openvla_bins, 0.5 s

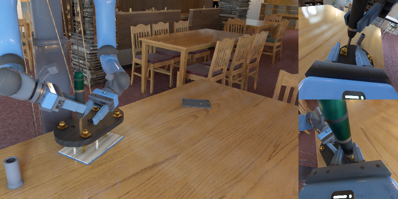R -222 19 864, 74 31 60, 46 43 -78, 30. L -207 60 925, -42 61 -68, -91 -26 33, 50. Base. Camera 573, 3 -92 -38

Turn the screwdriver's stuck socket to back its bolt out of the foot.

128 128 128 128 128 128 54 128 128 128 128 128 128 135 128 128 128
